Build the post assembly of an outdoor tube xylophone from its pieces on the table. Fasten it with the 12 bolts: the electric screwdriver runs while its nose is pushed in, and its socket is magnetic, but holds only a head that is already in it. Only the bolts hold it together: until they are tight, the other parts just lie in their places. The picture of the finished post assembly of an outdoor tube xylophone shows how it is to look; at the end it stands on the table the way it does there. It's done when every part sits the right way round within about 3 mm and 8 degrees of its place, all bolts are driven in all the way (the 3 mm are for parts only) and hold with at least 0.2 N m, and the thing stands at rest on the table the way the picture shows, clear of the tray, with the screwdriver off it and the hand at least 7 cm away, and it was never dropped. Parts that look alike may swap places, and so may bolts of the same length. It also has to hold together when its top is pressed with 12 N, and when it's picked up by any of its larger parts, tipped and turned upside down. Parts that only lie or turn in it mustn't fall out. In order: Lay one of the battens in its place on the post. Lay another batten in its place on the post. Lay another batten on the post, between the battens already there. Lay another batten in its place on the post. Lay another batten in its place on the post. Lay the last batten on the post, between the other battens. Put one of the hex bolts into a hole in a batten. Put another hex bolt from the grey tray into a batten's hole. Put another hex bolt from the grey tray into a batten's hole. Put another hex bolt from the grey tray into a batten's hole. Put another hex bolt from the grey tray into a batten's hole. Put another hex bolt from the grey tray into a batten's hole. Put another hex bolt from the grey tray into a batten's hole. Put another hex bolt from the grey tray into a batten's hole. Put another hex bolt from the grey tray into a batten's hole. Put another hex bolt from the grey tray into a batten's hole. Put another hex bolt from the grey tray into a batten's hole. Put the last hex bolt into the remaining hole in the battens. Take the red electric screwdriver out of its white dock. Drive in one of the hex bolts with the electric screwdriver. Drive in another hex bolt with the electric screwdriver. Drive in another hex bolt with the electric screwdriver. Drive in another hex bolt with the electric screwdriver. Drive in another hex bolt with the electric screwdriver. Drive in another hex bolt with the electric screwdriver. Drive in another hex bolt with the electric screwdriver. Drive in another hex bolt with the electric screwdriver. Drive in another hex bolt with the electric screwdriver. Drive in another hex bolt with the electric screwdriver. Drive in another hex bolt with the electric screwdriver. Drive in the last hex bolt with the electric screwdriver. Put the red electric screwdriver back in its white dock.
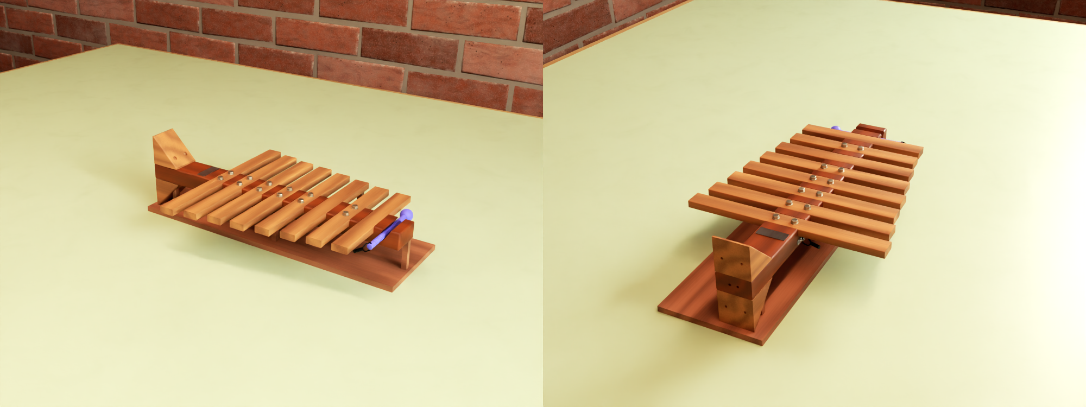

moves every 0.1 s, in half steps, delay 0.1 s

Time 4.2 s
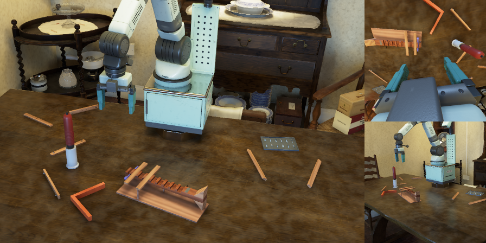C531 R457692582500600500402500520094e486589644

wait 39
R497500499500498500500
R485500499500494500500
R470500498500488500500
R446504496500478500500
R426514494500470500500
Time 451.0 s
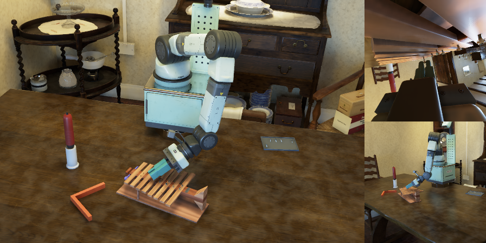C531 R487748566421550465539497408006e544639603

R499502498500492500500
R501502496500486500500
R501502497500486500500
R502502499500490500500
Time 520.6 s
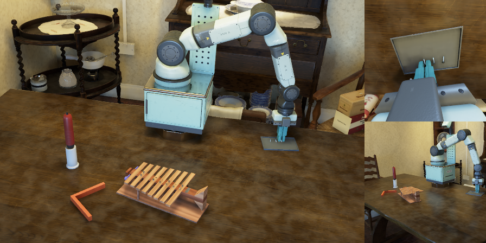C531 R621767662501600495400500496006e584635664

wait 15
R497492499
R495484498500498500500
R487468488504492501500
R474456475509486501500
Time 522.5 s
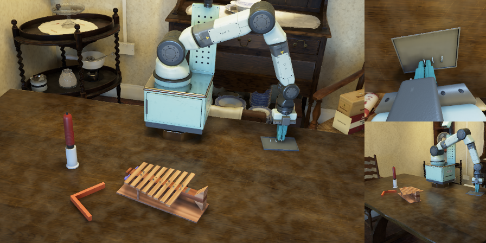C531 R620765661501600496400501495006e584633664

R458448458514476504500
R444450449519464506500
R434454443524458509500
R428460438525456510500
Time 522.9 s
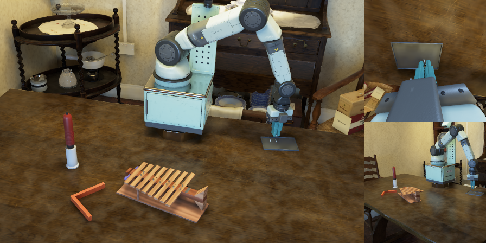C531 R610754652498600506403500474006e574625648

R424462433523458511500
R421466432521460512500
R418470429520460514500
R418474429519460517500
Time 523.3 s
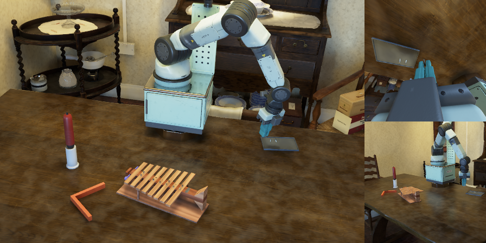C531 R594746638486597520416499446006e558622625

R418480427517462518500
R416482423516462516500
R418484427514464516500e457512462
R416486428513462519500
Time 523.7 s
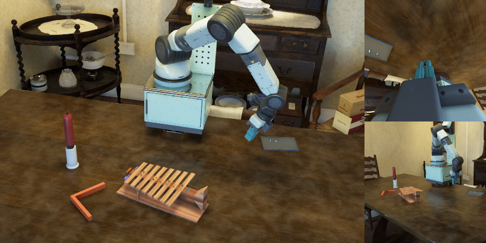C531 R577742623469592525434498425006e546624614

R418486427511462519500
R419486424509462520500
R419490424507464521500
R418494427506462523500
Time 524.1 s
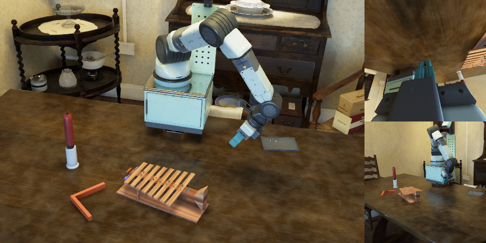C531 R559739607451584521457498410006e539626609

R414494424504462524500
R412496423504460524500
R412498425502460523500e487510488
R410498423500458525500
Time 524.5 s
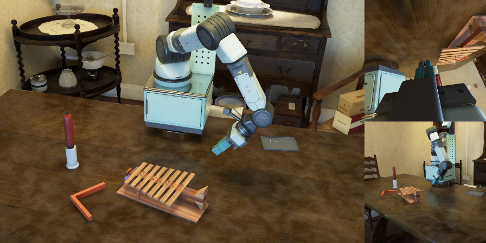C531 R541738591433574508484497401006e537628606

R410500423497456527500
R412506423495452527500
R414514424494454525500
R420520428493458523500
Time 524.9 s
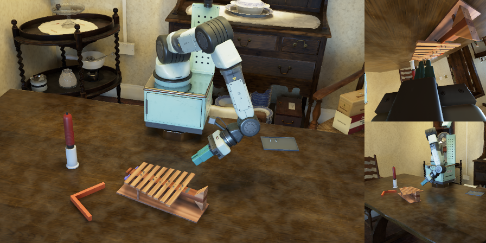C531 R522738575422560483517495402006e536630604

R430526440493468517500
R446530453495478510500
R465524472498488505500
R485518488
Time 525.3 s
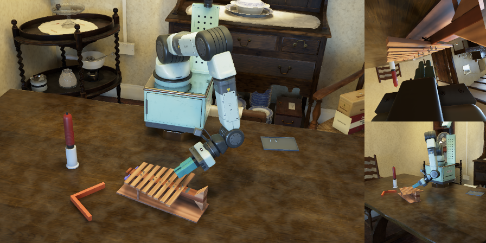C531 R508744563421550465537495407006e536636601

R497510497
hold
hold
hold
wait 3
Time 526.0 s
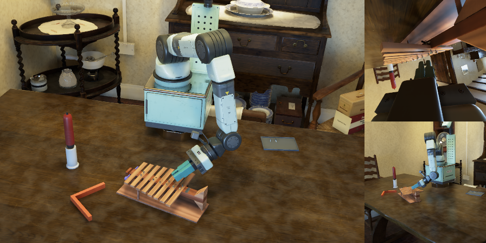C531 R507746562421550464538495408006e536638600

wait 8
R500502500
R499506498
R499510498
R499510498
R499510498
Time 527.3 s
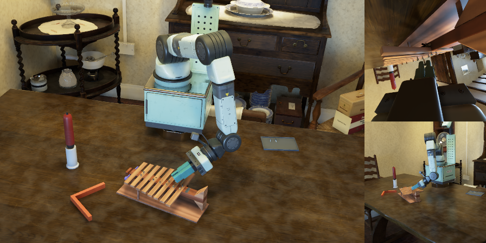C531 R507747562421550465538495408006e536640599

R499510498
R497508499
hold
R500500500
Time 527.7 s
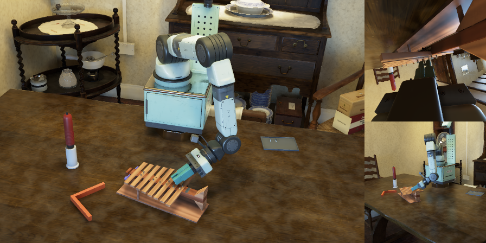C531 R507749562421550464538495408006e536641599

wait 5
R500504500
R500506500
hold
R500502500500498500500
